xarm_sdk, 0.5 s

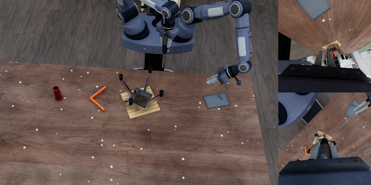R 394 34 438, 0 0 -100, 59 81 0, 31. L 427 312 183, 0 -74 -67, 93 -25 28, 15. Base. Camera 1623 -54 1661, -59 -2 -81, -7 100 2
right.set_servo_cartesian([394.1, 33.6, 437.6, 180.0, 0.2, 144.1])
right.set_gripper_position(241)
left.set_servo_cartesian([427.4, 312.0, 182.6, 157.6, 43.4, 59.1])
left.set_gripper_position(113)
base.move(0.0, 0.0, 0.0)

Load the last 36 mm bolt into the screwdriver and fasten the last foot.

right.set_servo_cartesian([364.6, -36.5, 415.5, 180.2, 0.1, 144.1])
right.set_gripper_position(0)
left.set_servo_cartesian([414.9, 380.3, 130.5, 166.3, 17.7, 50.7])
base.move(0.0, 0.3, 0.0)
